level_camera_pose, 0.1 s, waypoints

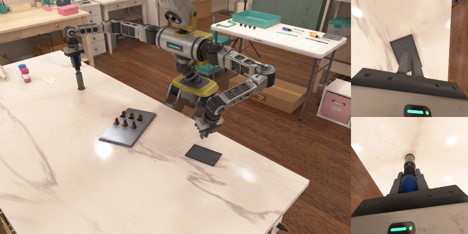R -621 755 1769, 2 100 -2, -71 0 -71, 31. L 127 810 1096, -16 94 31, 89 0 47, 11. Base. Camera 1683, 0 54 84, 100 0 0
R345689692502600498429500429031 L532703524484594531589500547011 B500500500

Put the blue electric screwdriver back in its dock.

R345692692502600498428500430000
